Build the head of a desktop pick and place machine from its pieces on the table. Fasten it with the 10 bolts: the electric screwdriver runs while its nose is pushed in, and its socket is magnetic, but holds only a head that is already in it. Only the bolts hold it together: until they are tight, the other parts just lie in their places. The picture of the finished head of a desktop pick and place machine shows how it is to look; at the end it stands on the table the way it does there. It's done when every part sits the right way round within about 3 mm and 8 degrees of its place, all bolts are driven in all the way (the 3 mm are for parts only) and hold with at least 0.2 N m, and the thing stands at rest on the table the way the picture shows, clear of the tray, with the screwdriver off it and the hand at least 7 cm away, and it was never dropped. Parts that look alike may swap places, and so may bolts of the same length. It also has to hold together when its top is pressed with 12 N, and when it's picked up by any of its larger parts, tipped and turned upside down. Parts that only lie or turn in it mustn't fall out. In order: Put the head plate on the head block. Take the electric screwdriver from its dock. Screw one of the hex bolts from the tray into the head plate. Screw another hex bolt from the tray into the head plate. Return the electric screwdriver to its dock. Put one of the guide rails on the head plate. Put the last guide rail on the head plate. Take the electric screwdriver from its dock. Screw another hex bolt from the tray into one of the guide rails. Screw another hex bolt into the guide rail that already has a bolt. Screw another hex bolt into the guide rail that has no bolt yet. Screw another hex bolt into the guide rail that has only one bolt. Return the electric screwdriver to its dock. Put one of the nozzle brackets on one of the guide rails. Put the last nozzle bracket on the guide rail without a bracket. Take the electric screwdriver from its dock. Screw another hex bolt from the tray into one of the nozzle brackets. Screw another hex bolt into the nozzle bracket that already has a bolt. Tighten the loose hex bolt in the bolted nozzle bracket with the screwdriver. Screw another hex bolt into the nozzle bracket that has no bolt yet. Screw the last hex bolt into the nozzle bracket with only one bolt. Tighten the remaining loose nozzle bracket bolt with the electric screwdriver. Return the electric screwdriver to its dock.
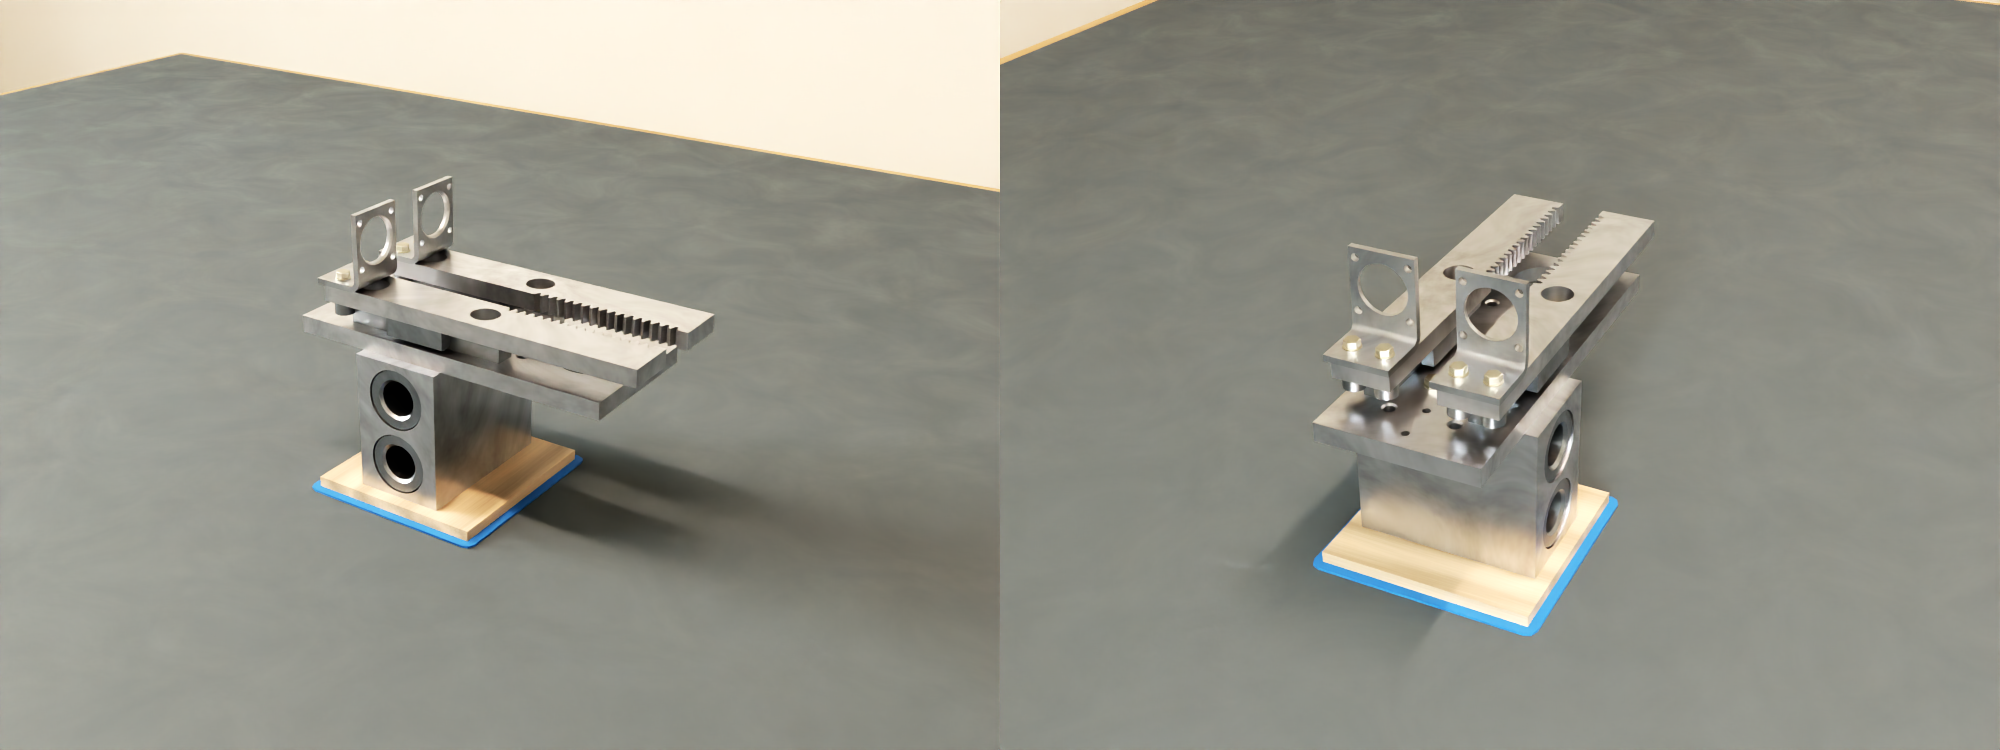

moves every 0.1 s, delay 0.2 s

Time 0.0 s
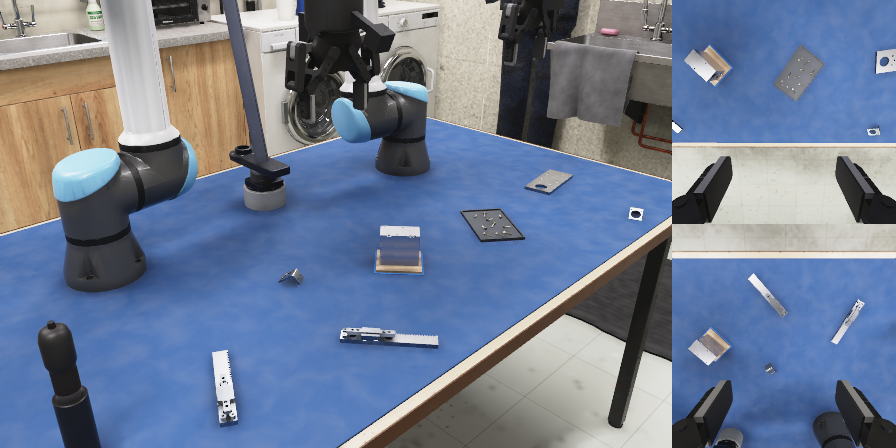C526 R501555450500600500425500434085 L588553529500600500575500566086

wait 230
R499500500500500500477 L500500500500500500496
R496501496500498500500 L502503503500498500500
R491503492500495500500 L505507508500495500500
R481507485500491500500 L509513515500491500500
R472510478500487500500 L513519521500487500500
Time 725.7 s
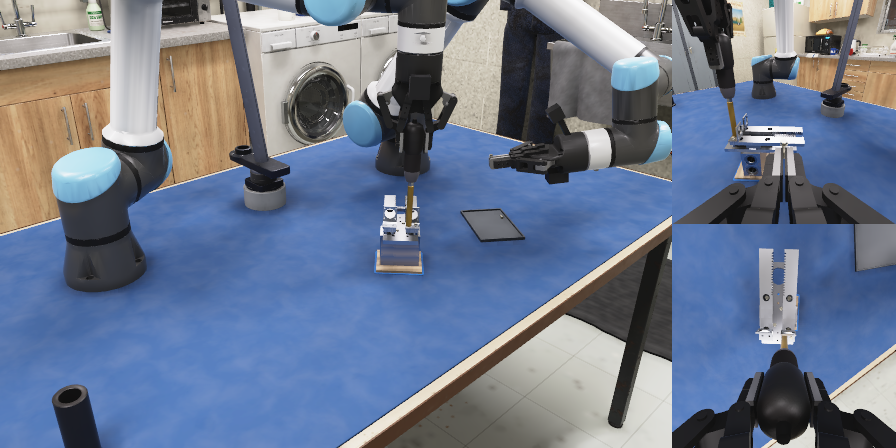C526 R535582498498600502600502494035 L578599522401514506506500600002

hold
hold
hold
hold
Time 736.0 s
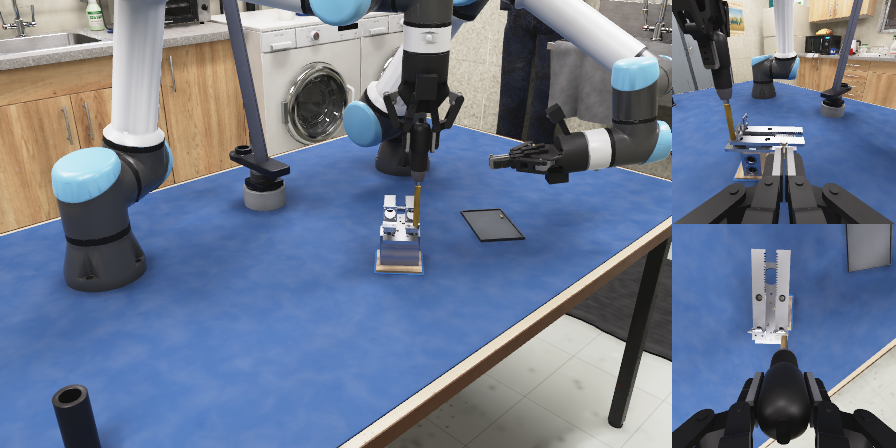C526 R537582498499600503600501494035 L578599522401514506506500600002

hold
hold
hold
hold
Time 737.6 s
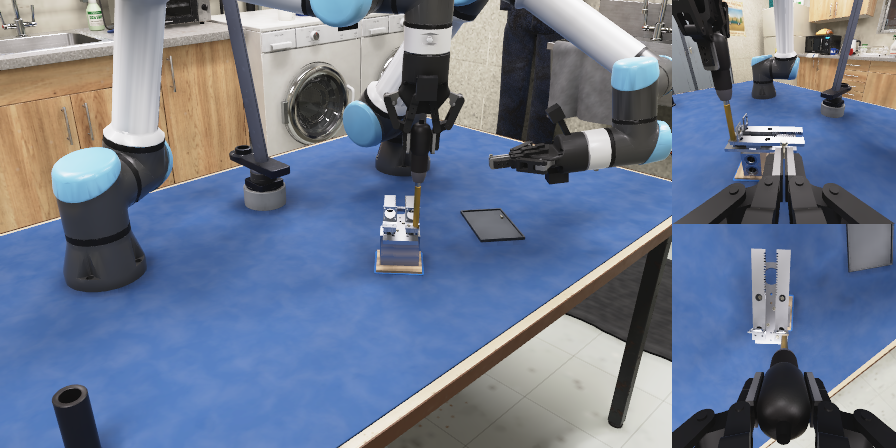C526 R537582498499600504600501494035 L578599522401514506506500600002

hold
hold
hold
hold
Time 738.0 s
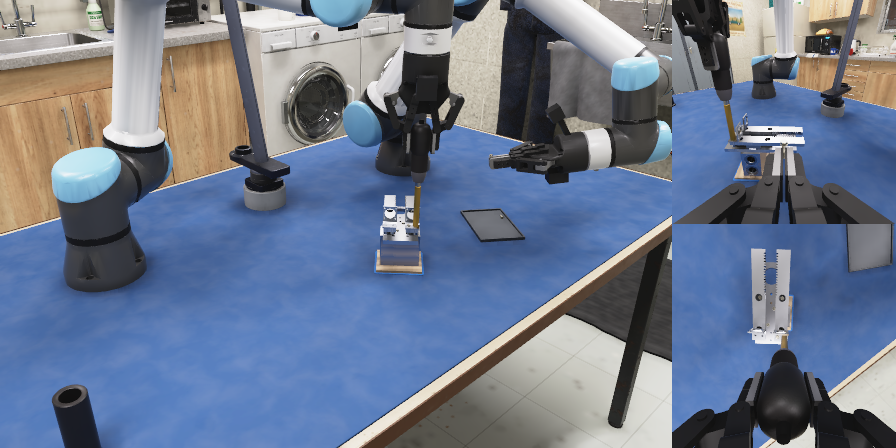C526 R537582498499600504600501494035 L578599522401514506506500600002

hold
hold
hold
hold
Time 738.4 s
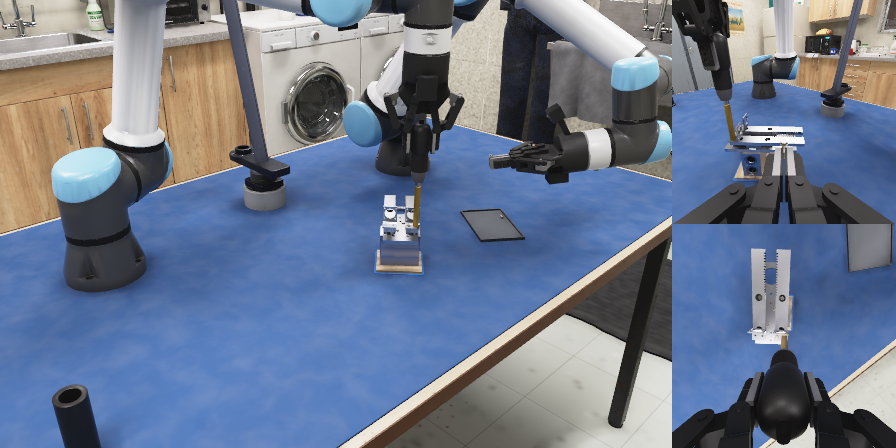C526 R537582498499600504600501494035 L578599522401514506506500600002

hold
hold
hold
hold
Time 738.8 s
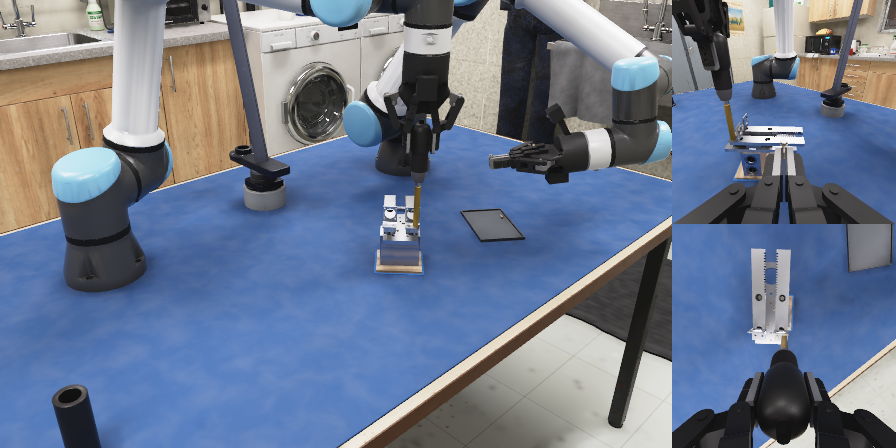C526 R537582498499600504600501494035 L578599522401514506506500600002

hold
hold
hold
hold
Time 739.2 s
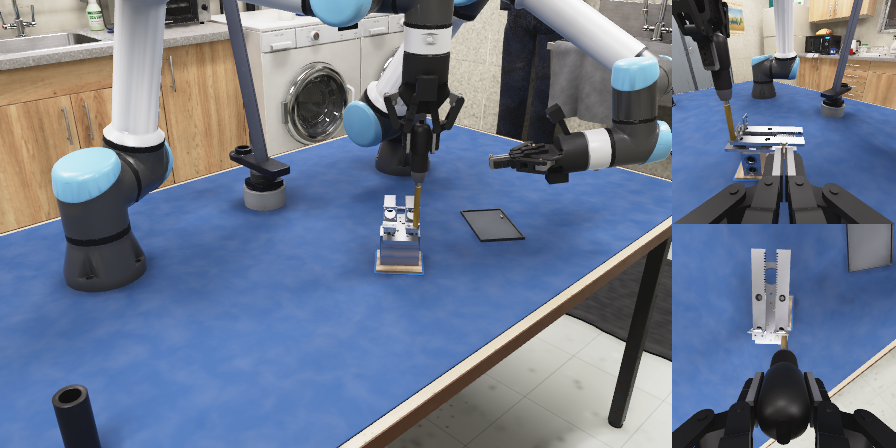C526 R537582498499600504600501494035 L578599522401514506506500600002

hold
hold
hold
hold
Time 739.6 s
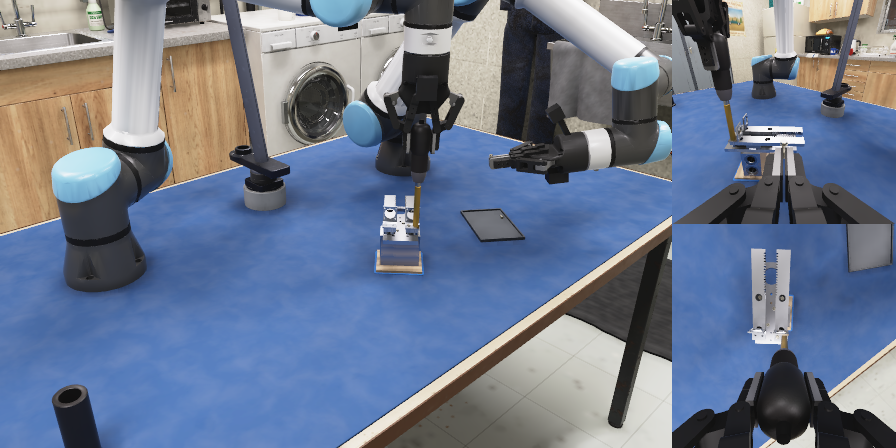C526 R537582498499600504600501494035 L578599522401514506506500600002

hold
hold
hold
hold
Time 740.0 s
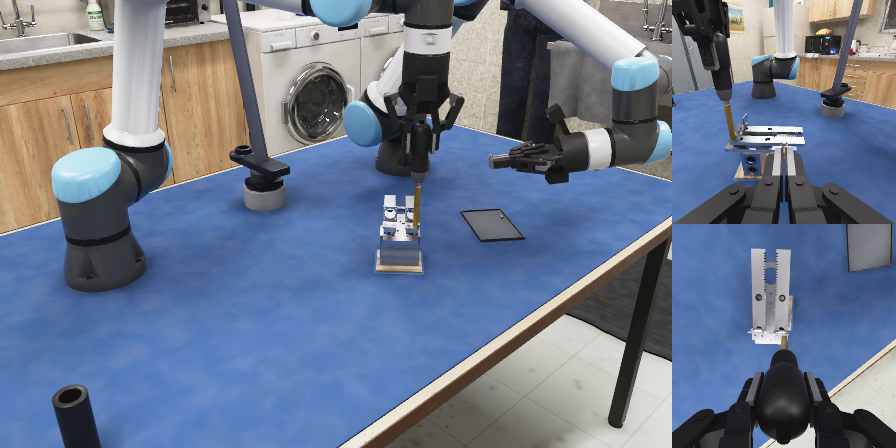C526 R537582498499600504600501494035 L578599522401514506506500600002

hold
hold
hold
hold
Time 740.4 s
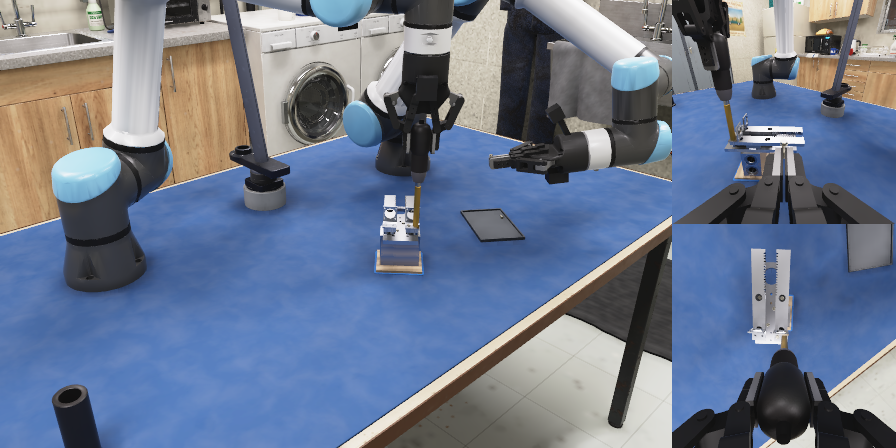C526 R537582498499600504600501494035 L578599522401514506506500600002

hold
hold
hold
hold
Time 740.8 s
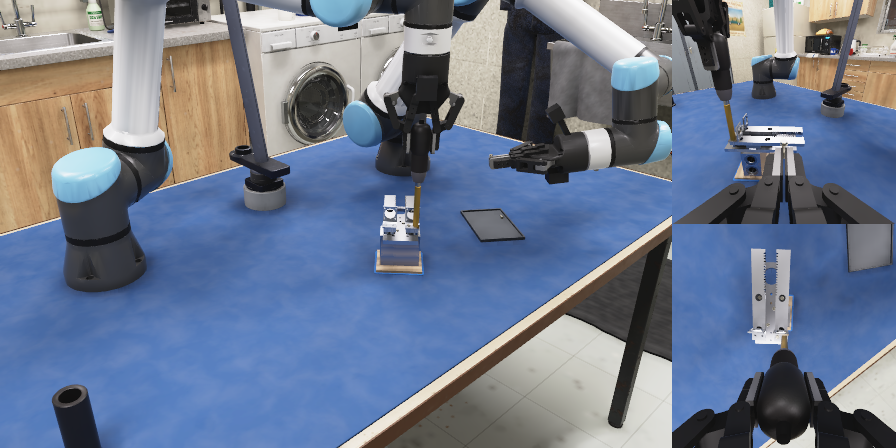C526 R537582498499600504600501494035 L578599522401514506506500600002

hold
hold
hold
hold
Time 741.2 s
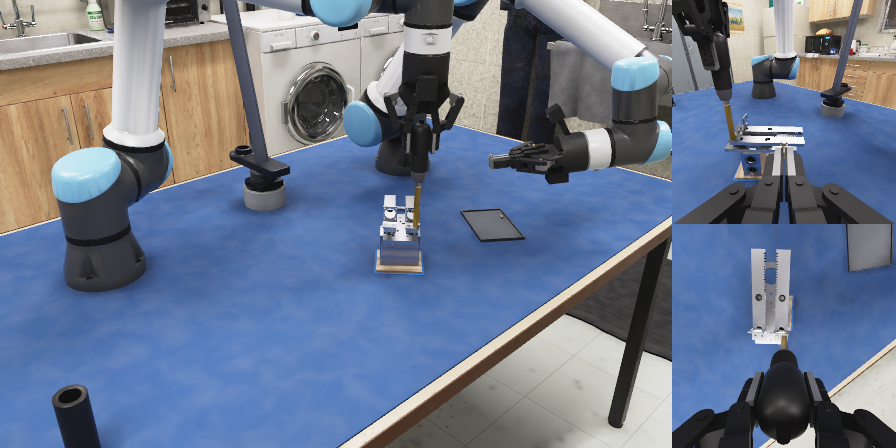C526 R537582498499600504600501494035 L578599522401514506506500600002

hold
hold
hold
hold
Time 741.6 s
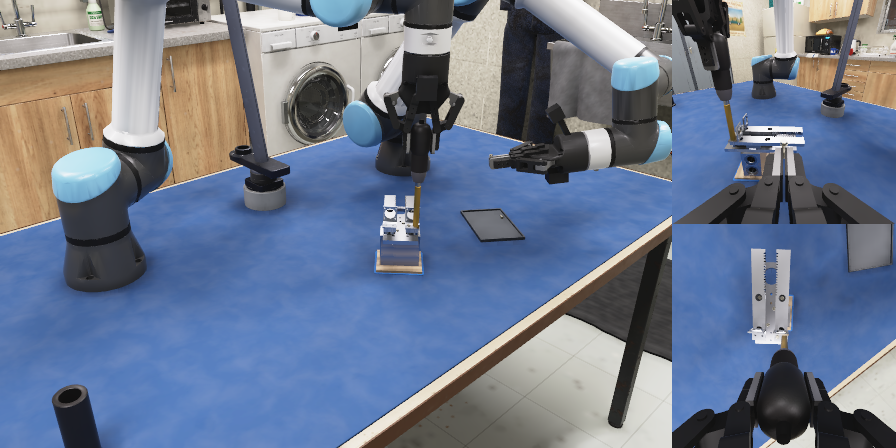C526 R537582498499600504600501494035 L578599522401514506506500600002

hold
hold
hold
hold
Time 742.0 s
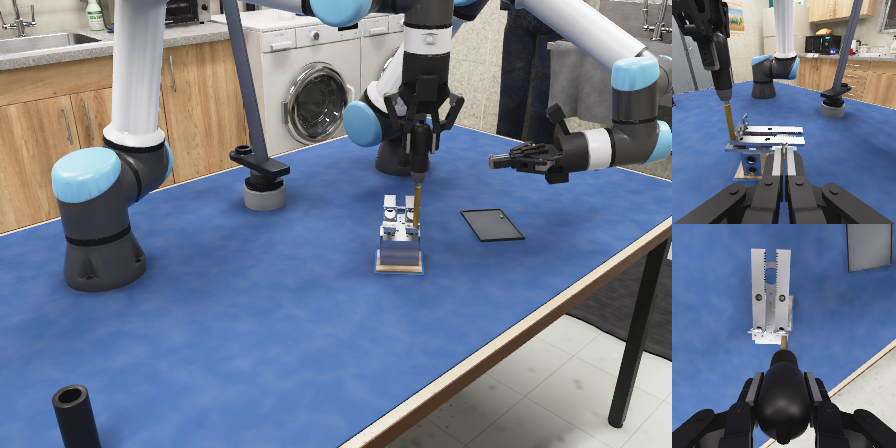C526 R537582498499600504600501494035 L578599522401514506506500600002

hold
hold
hold
hold
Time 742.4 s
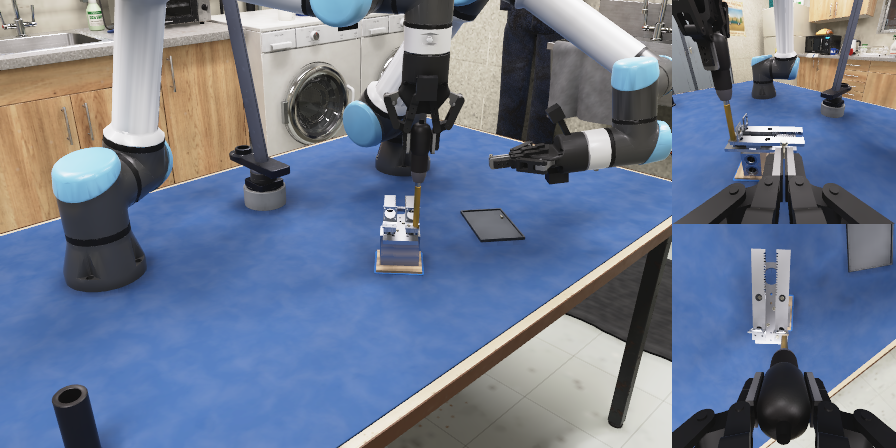C526 R537582498499600504600501494035 L578599522401514506506500600002

hold
hold
hold
R500502500
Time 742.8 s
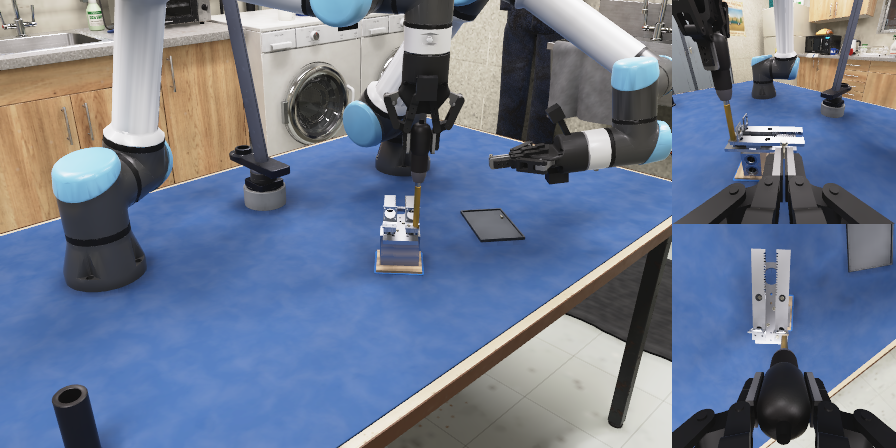C526 R537582498499600504600501494035 L578599522401514506506500600002

R500497500
R500492501
R499485501
R499476500
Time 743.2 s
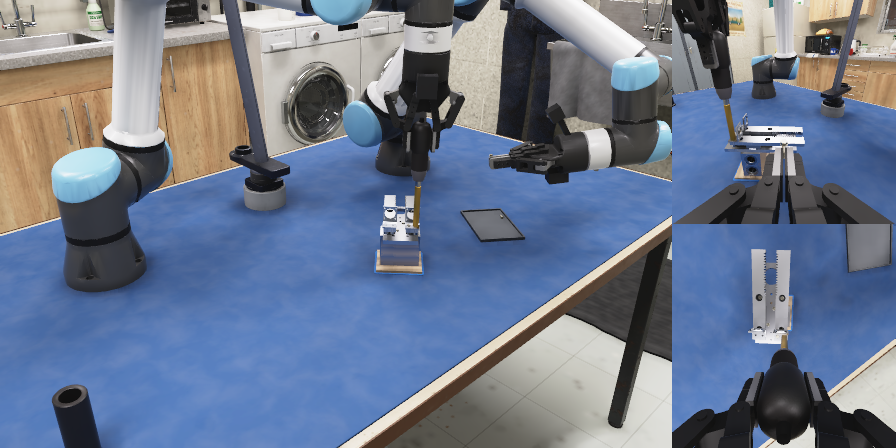C526 R537581498499600504600501494035 L578599522401514506506500600002

R502474500
R504477502
R509478506
R516478510
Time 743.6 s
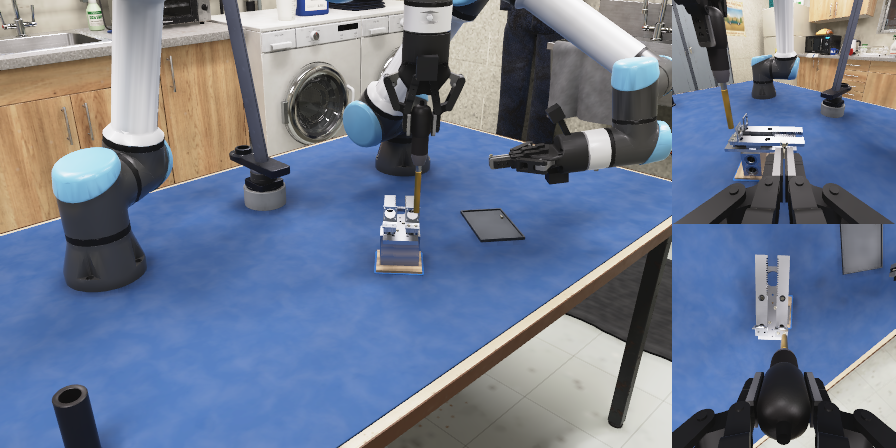C526 R538572498500600504600501494035 L578599522401514506506500600002

R523479515
R529481519
R533481521
R534481521
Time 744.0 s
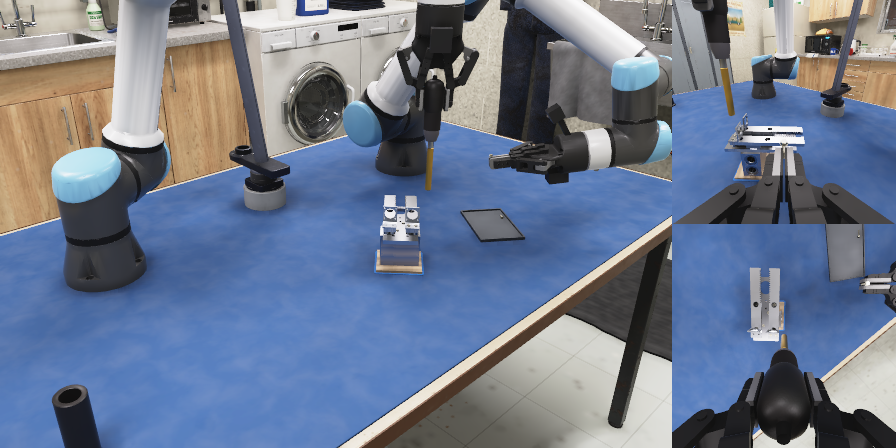C526 R546562503499600503600501494035 L578599522401514506506500600002

R535480522
R533481521
R533482521
R532484519
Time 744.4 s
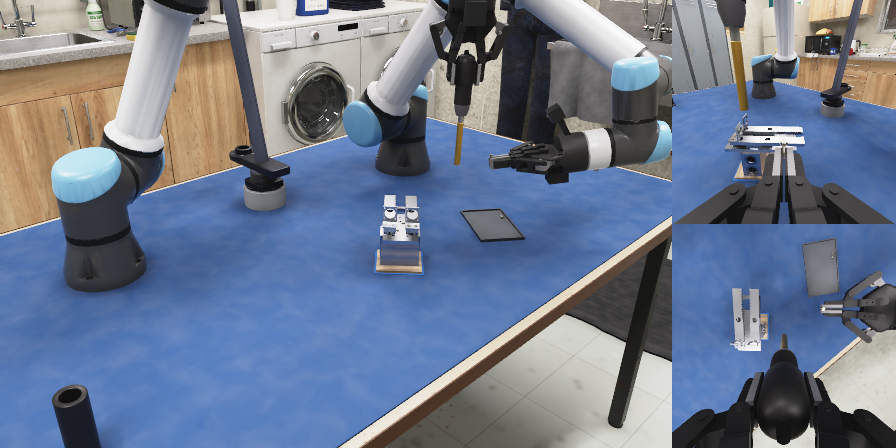C526 R561554513499600503600501494035 L578599522401514506507500600002

R526488516
R519494512501500500500
R512499507
R505504502
